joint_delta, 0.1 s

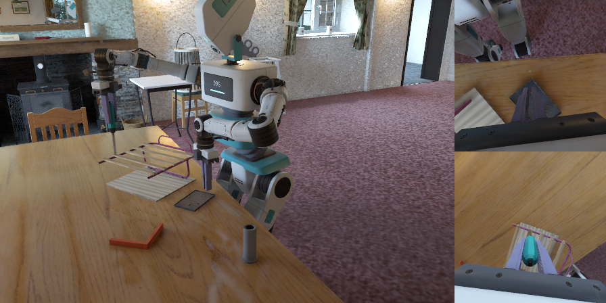R joints 110 39 -96 80 -76 99 -78, 524 -238 1037, 0 0 -100, -87 -50 0, 28. L joints 76 43 -96 130 -107 85 81, 307 140 805, -1 0 -100, 14 99 0, 9. Torso joints 331. Base. Camera 1086 1335 1477, -56 -76 -35, -80 60 -2

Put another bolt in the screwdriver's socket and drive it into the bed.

R499500500499500500499472 L493497497490492495502501 B500500500
